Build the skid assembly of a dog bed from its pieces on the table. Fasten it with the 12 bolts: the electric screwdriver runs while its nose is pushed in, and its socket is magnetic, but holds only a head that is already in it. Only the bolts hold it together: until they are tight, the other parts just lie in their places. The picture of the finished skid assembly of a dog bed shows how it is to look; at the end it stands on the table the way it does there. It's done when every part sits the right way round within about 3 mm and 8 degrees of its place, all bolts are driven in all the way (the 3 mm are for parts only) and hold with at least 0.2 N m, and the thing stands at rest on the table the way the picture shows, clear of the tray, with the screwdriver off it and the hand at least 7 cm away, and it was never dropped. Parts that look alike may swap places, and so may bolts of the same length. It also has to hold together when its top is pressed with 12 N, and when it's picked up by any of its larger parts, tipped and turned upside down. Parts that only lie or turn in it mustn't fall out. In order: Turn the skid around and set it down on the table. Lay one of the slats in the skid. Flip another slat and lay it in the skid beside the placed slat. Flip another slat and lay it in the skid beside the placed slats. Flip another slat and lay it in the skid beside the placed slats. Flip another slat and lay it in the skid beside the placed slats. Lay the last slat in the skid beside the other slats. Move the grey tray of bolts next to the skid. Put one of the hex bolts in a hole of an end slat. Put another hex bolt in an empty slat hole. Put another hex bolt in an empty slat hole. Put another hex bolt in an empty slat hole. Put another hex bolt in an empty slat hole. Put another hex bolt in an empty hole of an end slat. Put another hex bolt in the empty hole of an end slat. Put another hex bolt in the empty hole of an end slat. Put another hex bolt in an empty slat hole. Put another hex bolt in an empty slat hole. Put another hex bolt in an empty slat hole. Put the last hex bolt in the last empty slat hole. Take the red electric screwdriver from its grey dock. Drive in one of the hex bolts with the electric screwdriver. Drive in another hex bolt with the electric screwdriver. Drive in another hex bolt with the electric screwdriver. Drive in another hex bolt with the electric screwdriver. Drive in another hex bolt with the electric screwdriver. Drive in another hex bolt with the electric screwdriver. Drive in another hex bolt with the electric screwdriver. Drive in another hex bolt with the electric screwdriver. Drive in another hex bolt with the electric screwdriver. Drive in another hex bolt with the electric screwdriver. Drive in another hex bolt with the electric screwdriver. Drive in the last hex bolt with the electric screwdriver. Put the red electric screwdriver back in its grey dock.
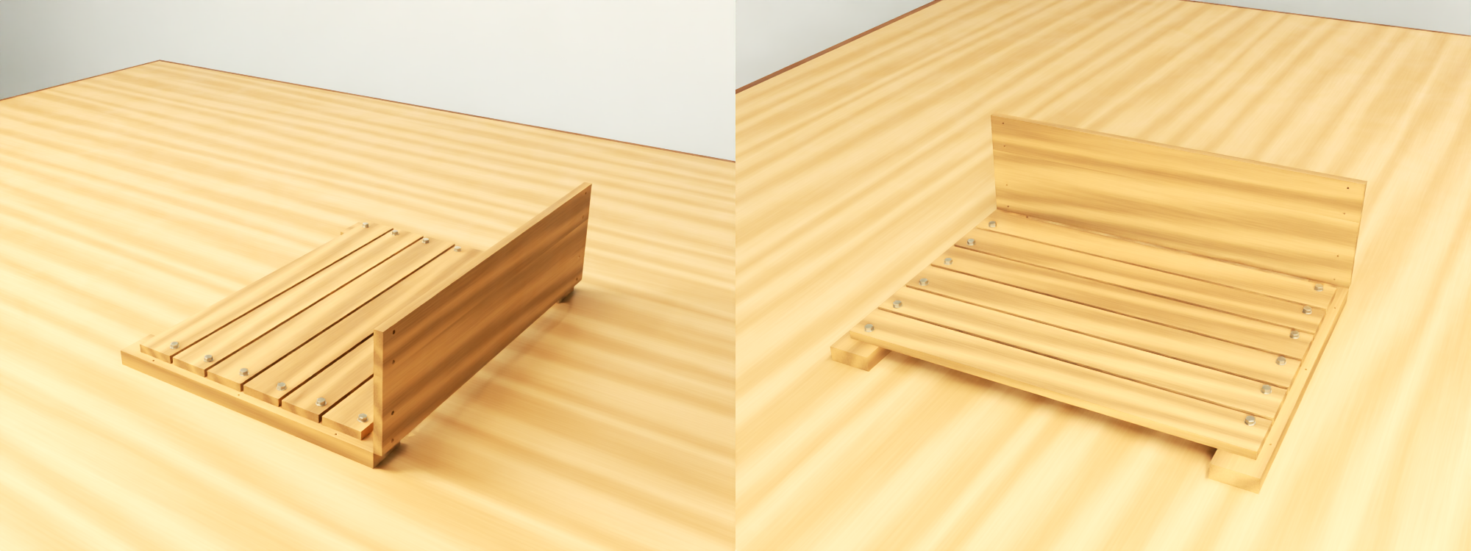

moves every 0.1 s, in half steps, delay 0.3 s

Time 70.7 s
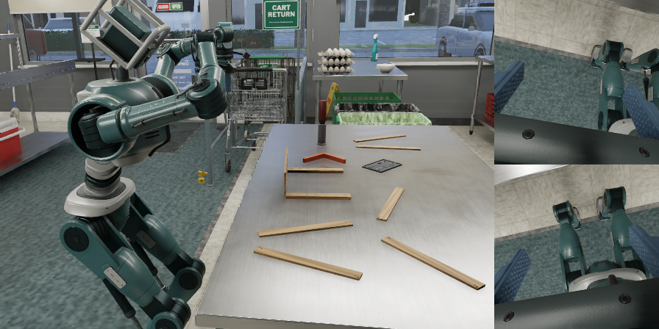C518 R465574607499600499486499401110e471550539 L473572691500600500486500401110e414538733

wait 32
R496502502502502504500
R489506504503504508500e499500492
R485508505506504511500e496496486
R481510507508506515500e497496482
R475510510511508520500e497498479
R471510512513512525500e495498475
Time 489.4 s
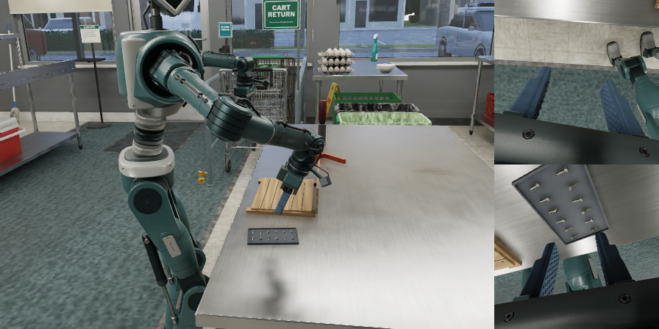C518 R516634552460591512471499404037e486555500 L492603718500600500471500404056e425541752

R488514495508534512496
R488514495508534512500
R487514494508534512500
R487516494509534511500
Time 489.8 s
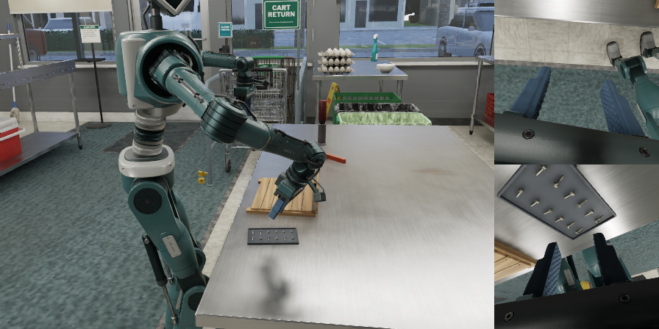C518 R513637551456586527447499415033e482555498 L492603718500600500471500404056e425541752

R488516495511534509496
R488514495511534509500
R488514492511534509500
R488514492512534508500
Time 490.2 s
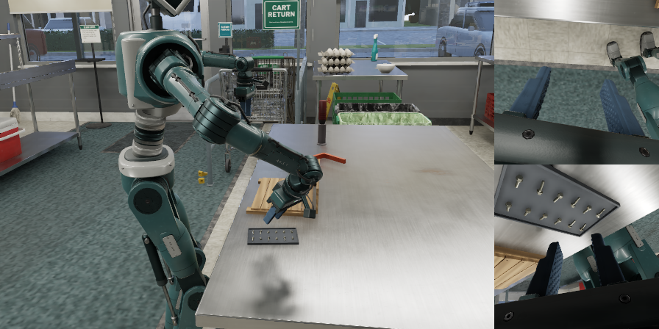C518 R511641550458579545426499432029e478554496 L492603718500600500471500404056e425541752

R488512492512534508496
R487512494512534505500
R487514494512534505500
R488516492515534505500
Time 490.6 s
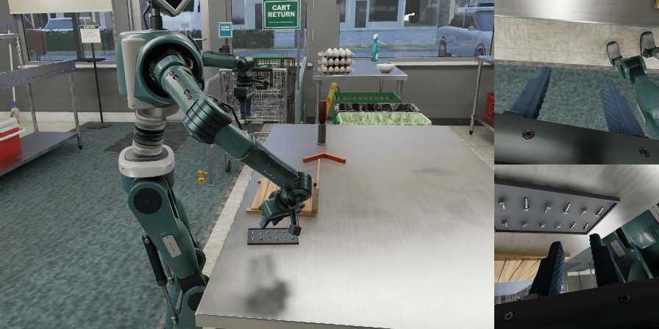C518 R508644548467572561411499454025e474553494 L492602718500600500471500404056e425541752

R490518494515534505497
R491520495513532503507e491500498
R493522496511528502500
R497516497507516501500
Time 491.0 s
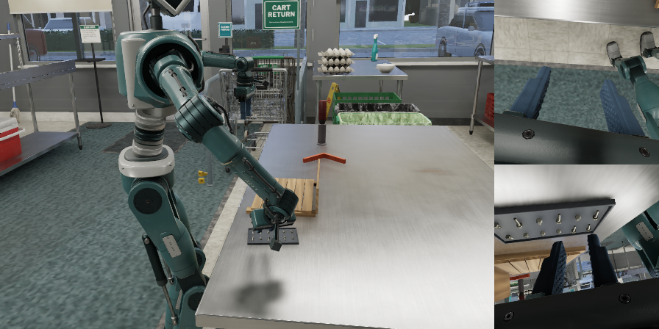C518 R505647547483564575402499479022e470553492 L492602718500600500471500404056e425541752

hold
hold
hold
hold
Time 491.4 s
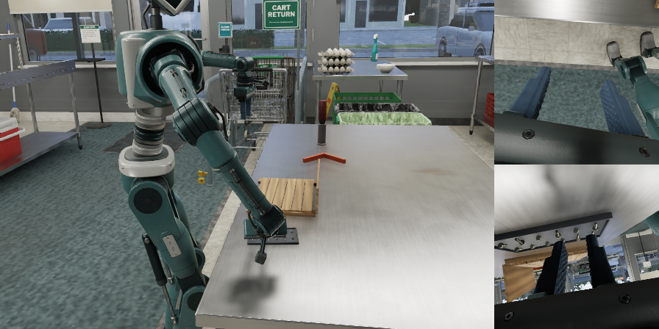C518 R504650546493560580400499492022e469554492 L492603718500600500471500404056e425541752

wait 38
R500500500500502500494
R499500504500500500500
R498502509
R497504510500498500500
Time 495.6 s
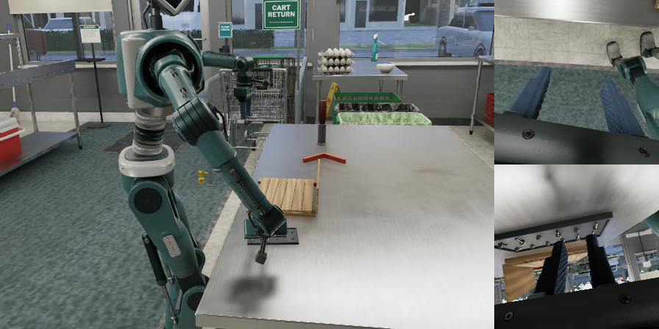C518 R504650546493560580400499492017e469554492 L492603718500600500471500404056e425541752

R497504510
R498504511498498499496
R499504510
R498506509500498500500
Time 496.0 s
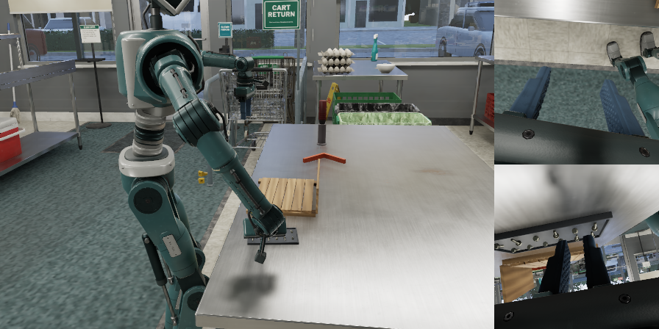C518 R504651548492560580400499491016e469554492 L492603718500600500471500404056e425541752

R498506509
R498506509500498500500
R499506507
R500506503
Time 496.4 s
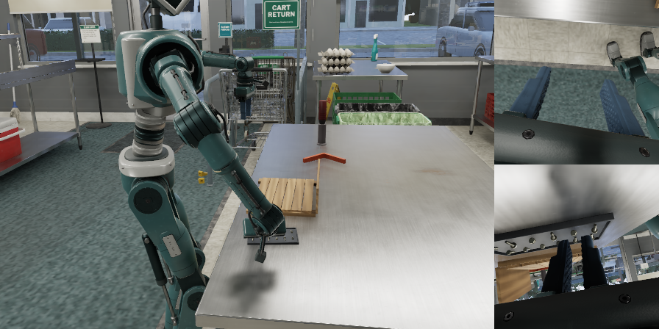C518 R503652550491560579401499490012e470556493 L492603718500600500471500404056e425541752

R501506498
hold
R500504500e493508499
R500506500
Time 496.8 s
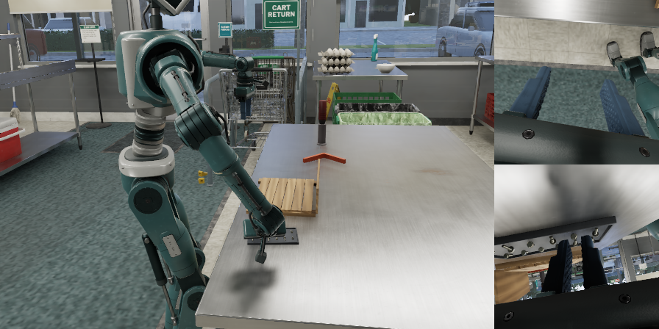C518 R503653551491560579401499489012e470557493 L492603718500600500471500404056e425541752

hold
R500500500 L500500500
R500500500
hold
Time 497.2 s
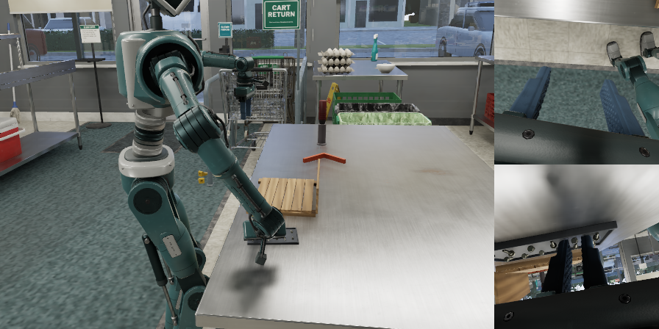C518 R503654551491560579401499489012e469558493 L492602718500600500471500404056e425541752

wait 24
R501500498
R500498497
hold
R498502499
R500502500500500500488
hold
